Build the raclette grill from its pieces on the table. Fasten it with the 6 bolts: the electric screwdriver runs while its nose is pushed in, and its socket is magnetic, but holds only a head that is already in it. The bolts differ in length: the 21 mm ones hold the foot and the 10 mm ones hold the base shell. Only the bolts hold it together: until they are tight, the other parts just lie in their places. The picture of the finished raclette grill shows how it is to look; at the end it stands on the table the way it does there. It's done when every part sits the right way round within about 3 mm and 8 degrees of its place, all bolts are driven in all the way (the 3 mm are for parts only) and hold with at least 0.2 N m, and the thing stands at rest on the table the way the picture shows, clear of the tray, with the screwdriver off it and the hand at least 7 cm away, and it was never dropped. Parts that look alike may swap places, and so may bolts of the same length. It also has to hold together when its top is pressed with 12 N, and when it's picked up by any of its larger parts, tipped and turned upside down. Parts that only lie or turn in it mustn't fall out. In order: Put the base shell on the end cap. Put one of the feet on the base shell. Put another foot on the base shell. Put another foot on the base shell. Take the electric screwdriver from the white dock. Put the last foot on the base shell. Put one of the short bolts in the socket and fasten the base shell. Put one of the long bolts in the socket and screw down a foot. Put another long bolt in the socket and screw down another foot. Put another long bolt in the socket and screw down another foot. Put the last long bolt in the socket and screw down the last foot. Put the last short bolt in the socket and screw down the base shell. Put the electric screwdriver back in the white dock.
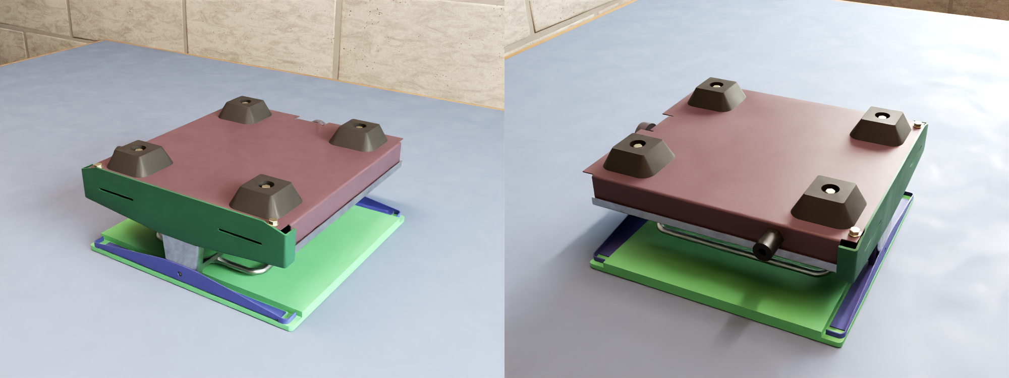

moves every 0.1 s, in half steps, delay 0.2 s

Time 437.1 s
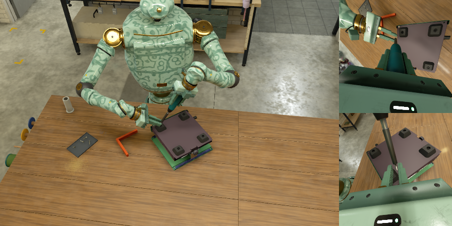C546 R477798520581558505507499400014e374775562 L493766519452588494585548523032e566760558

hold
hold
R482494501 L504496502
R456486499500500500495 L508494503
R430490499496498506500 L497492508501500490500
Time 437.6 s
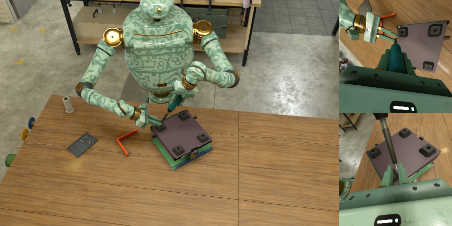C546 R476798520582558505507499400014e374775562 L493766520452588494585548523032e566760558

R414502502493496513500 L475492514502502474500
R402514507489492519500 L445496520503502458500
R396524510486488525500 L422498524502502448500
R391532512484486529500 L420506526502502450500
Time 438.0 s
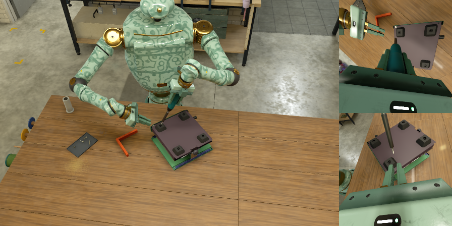C546 R461797520578563504508496400009e365770566 L490765521464593496590536523032e565754555

R385538517484486531500 L434516523501500460500
R387540516484484531500 L463522517500500476500
R389538514486482531500 L489522509
R387538514488482533500 L500514504
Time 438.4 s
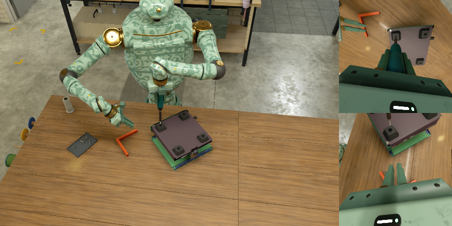C546 R437805522563578503520487403009e354762573 L475769526497600498597503523031e545735546

R387538514488484533500 L502504502
R385538513488482531500
R387536512490482531500
R385536513492482533500
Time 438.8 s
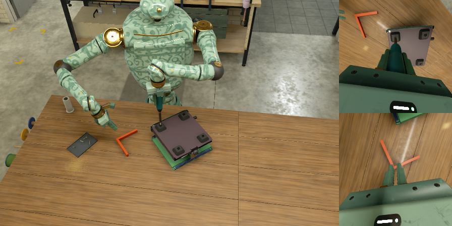C546 R413814525543590501535484408009e346754580 L475772527499600498597502522031e543736546

R387534514492482533500 L500498500
R385534517492480533500
R385532515494480533500
R393536512496482530500
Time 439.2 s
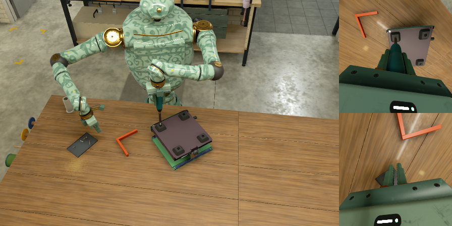C546 R388822528522598500550489414009e342748587 L475772527499600498597502522031e543736546

R409542513498486526500
R441542510497490516500
R478534506
R498520502
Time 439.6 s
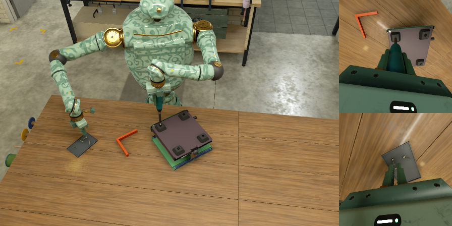C546 R367830531502600499562498422009e340745591 L475772527499600498597502522031e542736546

R504506500500500502500
R502500500
hold
hold
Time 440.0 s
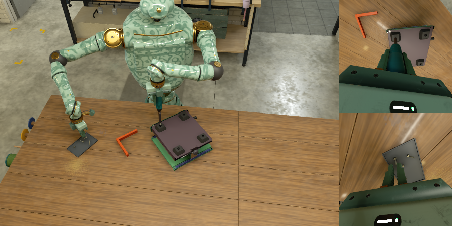C546 R365834531500600498563498422009e340747591 L475772527499600498597502522031e542736546

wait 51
L500502500
L500510500e496516500
L500512500
L500512500
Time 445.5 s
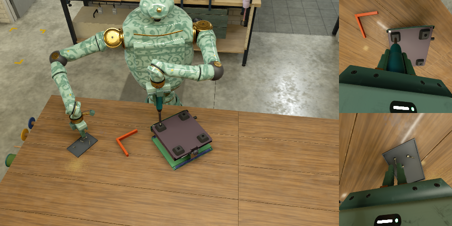C546 R365834531500600498563498422009e340747591 L475772527499600498597502522031e542736546

L500508500
hold
L500500500
hold
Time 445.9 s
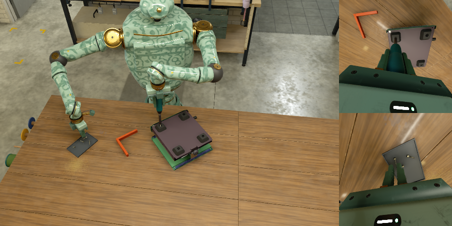C546 R365834531500600498563498422009e340747591 L475775526499600498597502522031e542740546

hold
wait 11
L500500502
L502504502
L502508502
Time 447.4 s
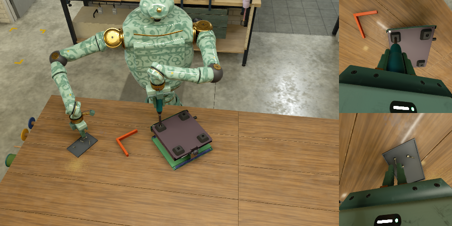C546 R365834531500600498563498422009e340747591 L475775526499600498597502522031e542740546

L502510502
L502508502
L500506502
hold
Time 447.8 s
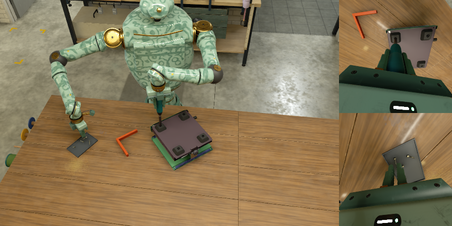C546 R365834531500600498563498422009e340747591 L475777526499600498597502522031e542742546

hold
hold
hold
hold
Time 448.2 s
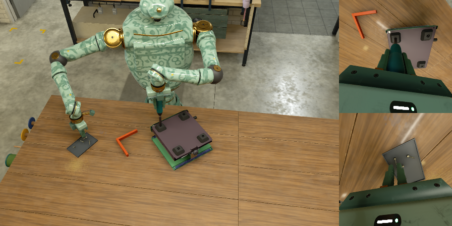C546 R365834531500600498563498422009e340747591 L475778526499600498597502522031e542742546

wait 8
L502500500
L504500500
L504500500
L502500498500500498500
L498502498
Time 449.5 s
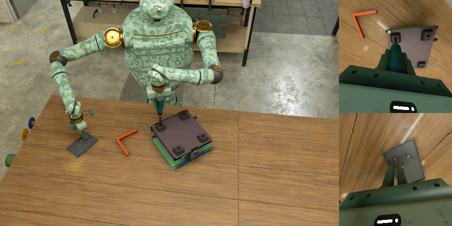C546 R365834531500600498563498422009e340747591 L475778526498600498597502522031e543742547

L496502500
L496500504
L500500506
L502500506
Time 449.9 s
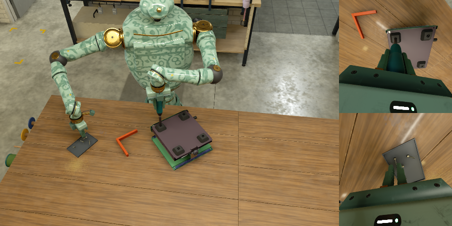C546 R365834531500600498563498422009e340747591 L475778526499600498597501523031e542742546

L506500504
L506502502
L504500498
L502500496
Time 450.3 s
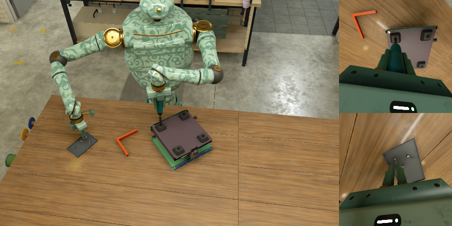C546 R365834531500600498563498422009e340747591 L475778527499600498597502522031e543742547

L500500498
L498502498
L498502500
L500500502
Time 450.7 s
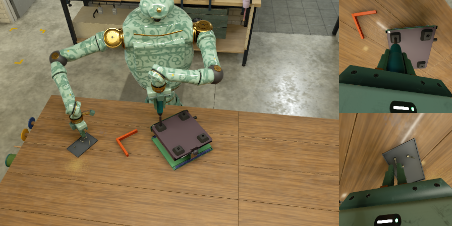C546 R365834531500600498563498422009e340747591 L475778526499600498597502522031e543742547

hold
hold
hold
hold
hold
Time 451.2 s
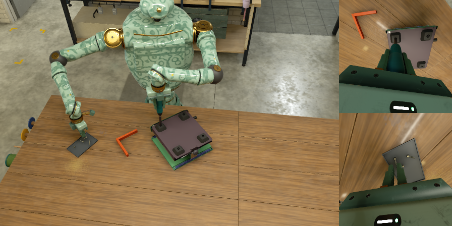C546 R365834531500600498563498422009e340747591 L475778526499600498597502522031e542742546

hold
Le518420497
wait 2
L502502500
L502502500
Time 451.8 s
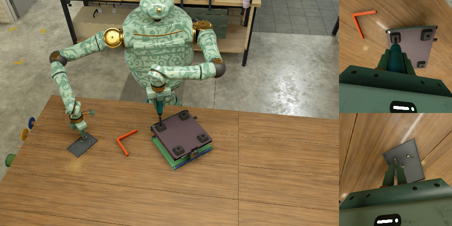C546 R365834531500600498563498422009e340747591 L475778526499600498597502522031e545732546

hold
hold
L502500500
hold
hold
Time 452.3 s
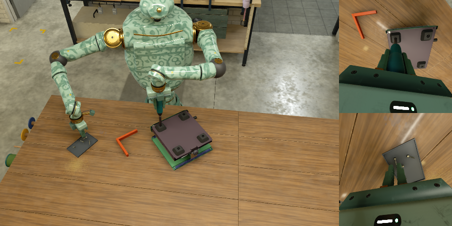C546 R365834531500600498563498422009e340747591 L475778526498600498597502522031e545732546

L502500502
hold
L500500500
L498500498
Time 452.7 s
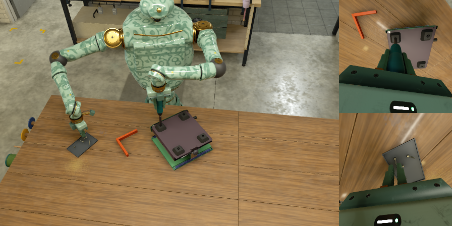C546 R365834531500600498563498422009e340747591 L475778526499600498597502522031e545732546

L500502496
L504500496
L508500497
L508500501
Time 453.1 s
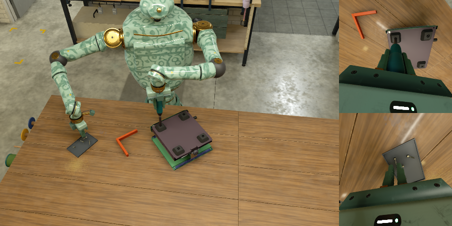C546 R365834531500600498563498422009e340747591 L475778526499600499597501522031e544732546

L506502506
L502502506
L498500504
L496500502
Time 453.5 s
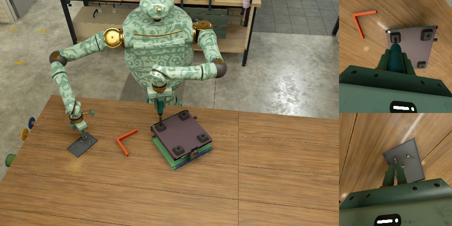C546 R365834531500600498563498422009e340747591 L476778526497600498597503522031e546733546

L498502498
hold
L502500498
hold
